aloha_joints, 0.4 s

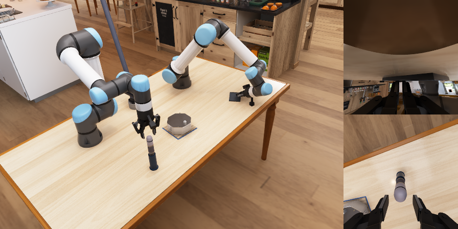R joints -6 -2 108 106 90 14, 534 -332 238, 0 0 -100, -34 -94 0, 50. L joints -16 40 90 76 117 -19, 510 524 26, -81 24 -54, -28 -96 0, 6. Camera 1403 -985 1093, -59 56 -58, 72 69 -8
[-0.277, 0.701, 1.571, 1.335, 2.042, -0.326, 0.07, -0.097, -0.028, 1.879, 1.847, 1.572, 0.252, 0.58]

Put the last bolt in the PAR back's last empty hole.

[-0.251, 0.632, 1.610, 1.359, 2.052, -0.370, 0.06, -0.097, -0.028, 1.879, 1.847, 1.572, 0.252, 0.58]
